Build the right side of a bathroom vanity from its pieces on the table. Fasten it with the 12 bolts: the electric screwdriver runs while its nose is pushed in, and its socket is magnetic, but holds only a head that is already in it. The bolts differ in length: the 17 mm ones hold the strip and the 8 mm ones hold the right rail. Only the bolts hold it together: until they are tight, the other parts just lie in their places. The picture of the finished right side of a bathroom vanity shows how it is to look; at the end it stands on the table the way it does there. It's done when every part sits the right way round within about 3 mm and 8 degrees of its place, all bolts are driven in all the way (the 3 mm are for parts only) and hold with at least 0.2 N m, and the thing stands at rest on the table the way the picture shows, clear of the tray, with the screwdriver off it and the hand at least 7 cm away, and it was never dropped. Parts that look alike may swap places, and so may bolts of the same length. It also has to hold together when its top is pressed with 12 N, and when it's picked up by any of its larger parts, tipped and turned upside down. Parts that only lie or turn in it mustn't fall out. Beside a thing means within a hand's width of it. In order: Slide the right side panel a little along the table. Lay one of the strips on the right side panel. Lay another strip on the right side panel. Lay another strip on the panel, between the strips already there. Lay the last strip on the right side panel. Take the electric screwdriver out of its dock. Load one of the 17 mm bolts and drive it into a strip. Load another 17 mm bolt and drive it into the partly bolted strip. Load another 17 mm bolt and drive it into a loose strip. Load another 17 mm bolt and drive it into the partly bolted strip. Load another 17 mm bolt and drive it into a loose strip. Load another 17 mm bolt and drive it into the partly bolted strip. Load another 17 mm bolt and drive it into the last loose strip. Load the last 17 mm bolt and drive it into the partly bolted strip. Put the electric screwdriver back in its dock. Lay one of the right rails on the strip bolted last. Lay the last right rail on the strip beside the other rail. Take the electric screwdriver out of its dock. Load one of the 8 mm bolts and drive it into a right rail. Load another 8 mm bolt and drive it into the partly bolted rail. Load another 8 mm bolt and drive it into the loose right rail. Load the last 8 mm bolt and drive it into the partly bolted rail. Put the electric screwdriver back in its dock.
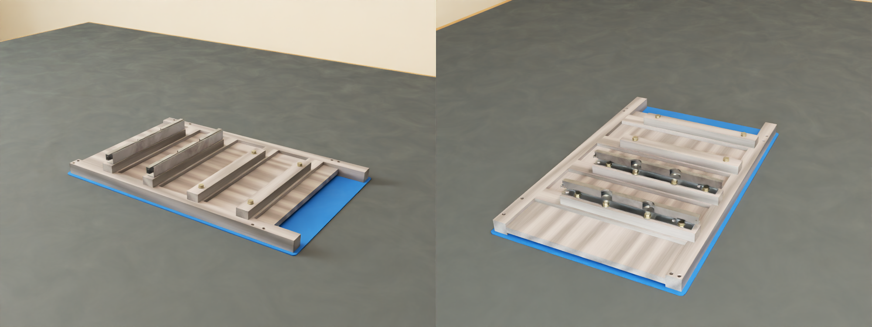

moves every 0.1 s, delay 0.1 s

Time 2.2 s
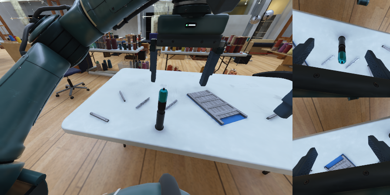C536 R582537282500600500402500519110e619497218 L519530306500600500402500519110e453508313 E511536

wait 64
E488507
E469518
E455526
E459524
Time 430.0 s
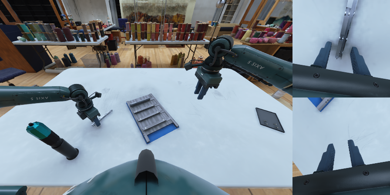C542 R563579339500600499501501600030e613541287 L428621330500600499581499441042e380534281 E500542

hold
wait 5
L500501500
hold
hold
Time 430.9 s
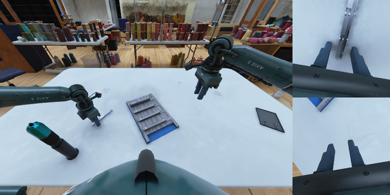C542 R563579339500600499501501600030e613541287 L428621330500600499581499441042e380534282 E500542

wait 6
L500500500500500500460
L500500500500500500460
L500500500500500500462
hold
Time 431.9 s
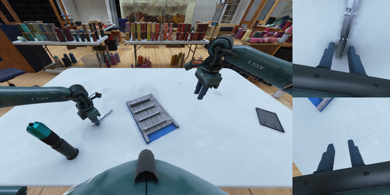C542 R563579339500600499501501600030e613541287 L428621330500600499581499441025e380534282 E500542

hold
hold
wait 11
R500500500500500500504 L501498500
L503487500500502499500
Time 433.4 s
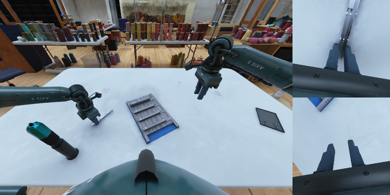C542 R563579339500600499501501600030e613541287 L428621330500600499581499441013e380534282 E500542

L507475501501507498500
L517466503501517495500
L527464504501526492500
L534467505503533490500e505490505
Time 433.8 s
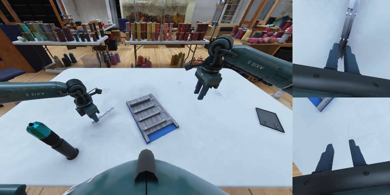C542 R563579339500600499501501600034e613541287 L432612330504600500573497432013e380532280 E500542

R498500500500498500500 L538472506504537488500
R490499498500491504500 L539477507506539488500
R480498496501482509500 L540481507508539487500
R470496493503472514500 L540483507510539487500
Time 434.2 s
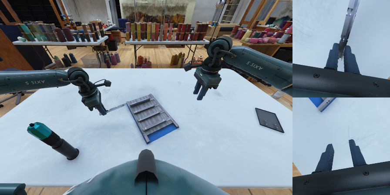C542 R561579338498600499495501600034e613542287 L447601333519598500528494404013e382530283 E500542

R463496491505466517500 L540484507512539487500
R459496491507464518500 L541486507514539487500e510504512
R458496491509464519500 L541488507516538487500
R458496491512465519500 L541489507518537487500
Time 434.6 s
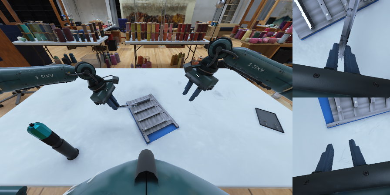C542 R546578335476597500453488587034e613545287 L464594335537593499472510404013e386532288 E500542

R458496491514466518500 L540490506520536487500
R457497492517467518500 L541490507522536487500
R456498492518469518500 L541490507523535487500
R456500491520471518500 L542491507525534487500
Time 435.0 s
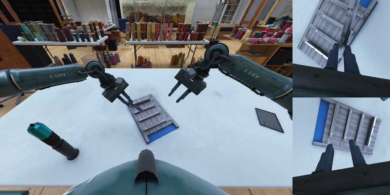C542 R528576332451587501424457550034e612551287 L482590338554584500434542438013e392537294 E500542

R458501492520474517500 L539492506525531487500e515515512
R464504494516481513500e492515504 L532494505522525489500
R474506496510489508500 L523495504516518492500
R486504498505495504500 L512496502509510496500
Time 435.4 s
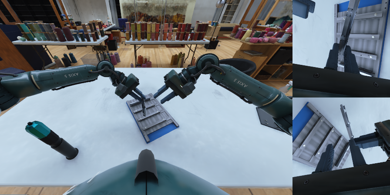C542 R511575328432574501427432506034e608558289 L498585340568574500427567489013e398542299 E500542

hold
L500500501501500500500
hold
R500500500
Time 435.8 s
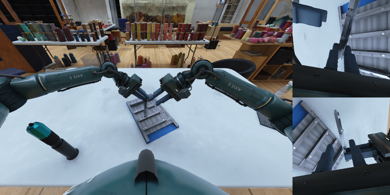C542 R507577328430571501429430500034e607560289 L501585341570571500429570502013e400544300 E500542

L500500500
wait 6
R500500500501500500486
R496504500501501499500
R492508501
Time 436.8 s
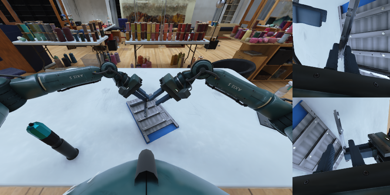C542 R507577328430571502429430500027e607560289 L501585341570571500429570501013e400544300 E500542

R487512501
R485515501500501499500
R486514500
R489510500
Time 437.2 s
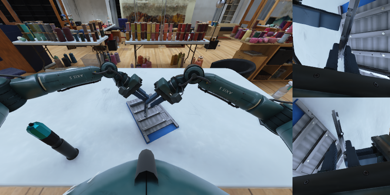C542 R502583328431572502428431501020e604562291 L501585341570571500429570501013e400544300 E500542

R494505500
hold
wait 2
R500500500500500500480
hold
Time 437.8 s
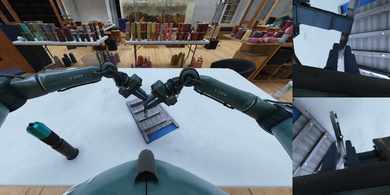C542 R500585328431572503428431501020e602563292 L501585341570571500429570501013e400544300 E500542

hold
R500500500
hold
hold
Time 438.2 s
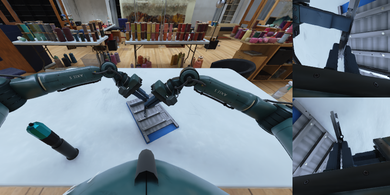C542 R500585328431573503427431501006e602563292 L501585341570571500429570501013e400544300 E500542

hold
hold
hold
hold
L500500500500500500521
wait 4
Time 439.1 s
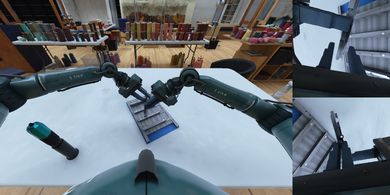C542 R500585328431572503428431501006e602563292 L501585341570571500429570501034e400544300 E500542

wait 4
L498498500
L495495500
L490490500
L487487500
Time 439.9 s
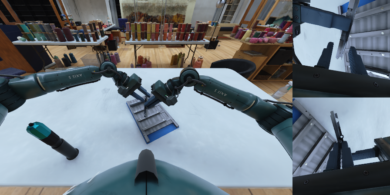C542 R500585328431572503428431501006e602563292 L500584341570571500429570501034e399543299 E500542

L486485500
L487487500
L492492500
hold
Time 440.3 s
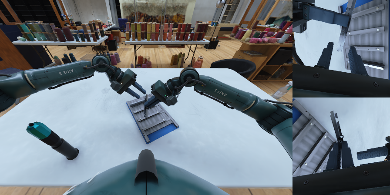C542 R500585328431572503428431501006e602563292 L494578341570571500429570501034e395541297 E500542

hold
hold
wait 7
R499500502499502499500 L497499499
R496502507494508493500 L488493499500500501500
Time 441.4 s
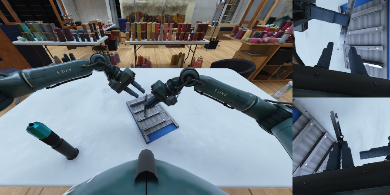C542 R500585328431572503428431501006e602563292 L494578341570571500429570501034e395541296 E500542

R492505514488515486500 L475489498500500504500
R487508521483523480500 L460490495500500508500
R486512525481529477500 L450495492500500512500
R485514527483533475500 L445500490500500516500
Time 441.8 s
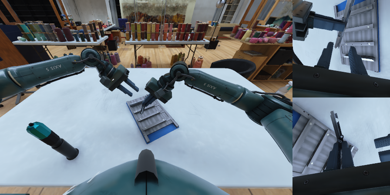C542 R497587334446584502419447526006e592558300 L484574340566575500425566501034e390539292 E500542

R485516527487535474500 L444506488500500518500
R486517526491536474500 L444510487500500519500e484489480
R487518525494535476500 L444512488499500520500
R490518520497527481500 L445514488499500521500
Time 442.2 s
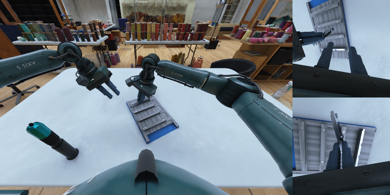C542 R491594345481598501432486572006e567549310 L461576336546589501411546502034e382535283 E500542

R493516513499518487500 L445516488500500521500
R497510506500509494500 L445516487500500521500
L448516487499500520500
R500501500500500500500 L459514490500500517500
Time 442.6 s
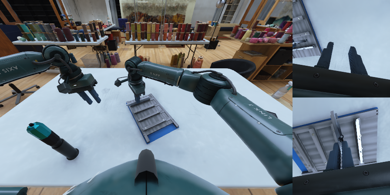C542 R488600351502600500455501589006e550547311 L435583330515599501401515501034e375534274 E500542

L471510493500501513500
L485505496e498497496
L496502499
hold
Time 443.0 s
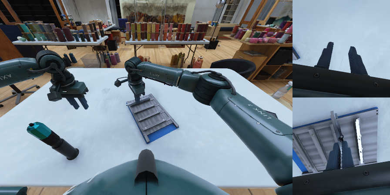C542 R487600351502600500455501589006e550547311 L424587327500600501400500502034e374534272 E500542

hold
L500500500
hold
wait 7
R504501500
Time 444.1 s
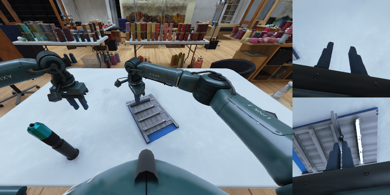C542 R487601351502600500455501589006e550547311 L424587328500600501400500502034e374534271 E500542

R509504500
R514510500
R517514500501500501500
R517518500
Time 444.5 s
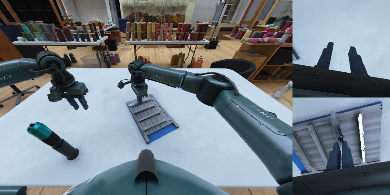C542 R492604351501600500455500589006e553548311 L424587328500600501400500502034e374534272 E500542

R513521500
R508521499
R505516500
R502510500
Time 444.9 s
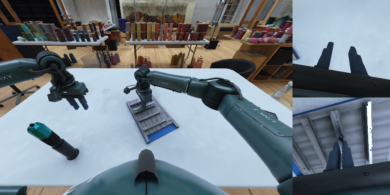C542 R497612351501600501455499589006e560553310 L424587327500600501400500502034e374534271 E500542

hold
hold
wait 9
R499500499
hold
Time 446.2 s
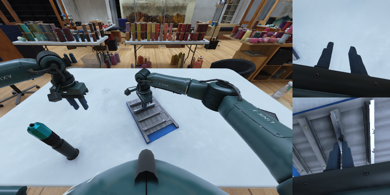C542 R497613351501600501455499589006e560554310 L424587328500600501400500502034e374534272 E500542

R499501500
R500503500
R500504500
R500504500
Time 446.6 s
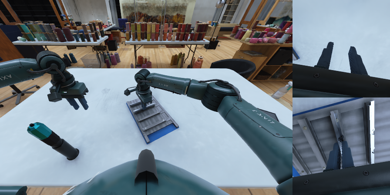C542 R497614351501600501455499589006e560554310 L424587328500600501400500502034e374534272 E500542

R500504500
hold
hold
hold
R500504500500500500500
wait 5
R500504500500500500514
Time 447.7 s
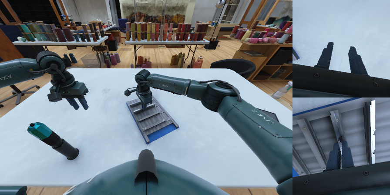C542 R497615351500600501455499589006e560555310 L424587328500600501400500502034e374534272 E500542

R500503500
R500500500
R500498500
R500498500
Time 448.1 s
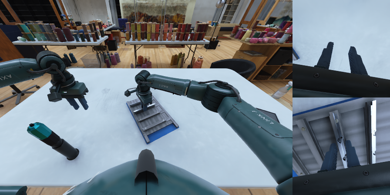C542 R497615351500600501455499589020e560555310 L424587327500600501400500502034e374534271 E500542

R500498501
R500497500
R499493500
R498487499
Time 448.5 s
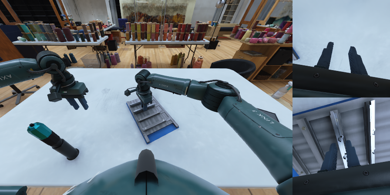C542 R497614351500600501455499589020e560554310 L424587328500600501400500502034e374534272 E500542

R495479497
R491473494
R492479495
R496491498
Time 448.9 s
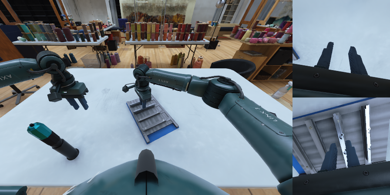C542 R494606350500600501455499589020e559551311 L424587328500600501400500502034e374534272 E500542

hold
hold
hold
hold
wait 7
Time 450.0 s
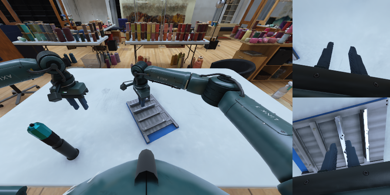C542 R493604349500600501455499589020e558549311 L424587328500600501400500502034e374534272 E500542

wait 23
B494500500
B481500500
B466500500
B457500500
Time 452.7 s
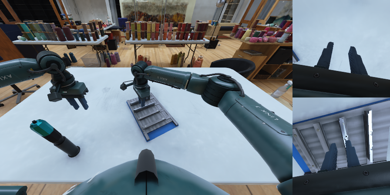C542 R494604349500600501455499589020e558549312 L424588327500600500400500502034e374534273 E500542

B457500500
B468500500
B485500500
hold
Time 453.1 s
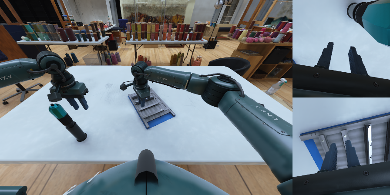C541 R493604349500600502455499589020e558549312 L424587328500600501400500502034e374534273 E500542

hold
hold
hold
hold
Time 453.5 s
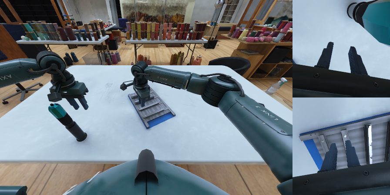C542 R493604349500600501455499589020e558549311 L424587328500600501400500502034e374534272 E500542

hold
hold
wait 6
R501498500 L500498499500499500528
R506489498 L498490495500495500500
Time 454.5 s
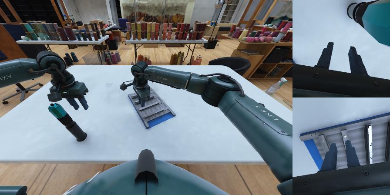C542 R493604349500600501455499589020e558549311 L424587327500600501400500502034e374534272 E500542

R515478495 L496480491500491500500
R529474491 L494470486500486500500
R542477487 L493463482500483500500
R549482485499500500500 L493460480500481500500
